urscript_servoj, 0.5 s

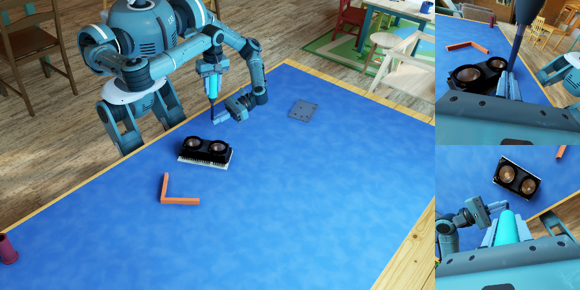R joints 99 12 -85 101 -80 95 -69, 373 24 254, 0 0 -100, -37 -93 0, 34. L joints 43 42 -65 94 133 -63 90, 376 36 106, -31 -91 -27, -95 33 0, 2. Torso joints 363. Base. Camera 1230 -883 1056, -51 56 -65, 73 68 2
servoj([1.7351, 0.2107, -1.4768, 1.7655, -1.3907, 1.6625, -1.1956]) # right
rq_move(177) # right
servoj([0.7562, 0.7412, -1.1328, 1.6321, 2.3201, -1.0965, 1.5702]) # left
rq_move(251) # left
set_torso([0.363])
set_base([0.000, 0.000, 0.0000])

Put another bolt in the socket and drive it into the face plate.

servoj([1.7415, 0.2079, -1.4757, 1.7642, -1.3894, 1.6690, -1.1945]) # right
rq_move(255) # right
servoj([0.7545, 0.7435, -1.1312, 1.6313, 2.3212, -1.0991, 1.5675]) # left
rq_move(234) # left
set_base([0.000, 0.000, -0.0001])
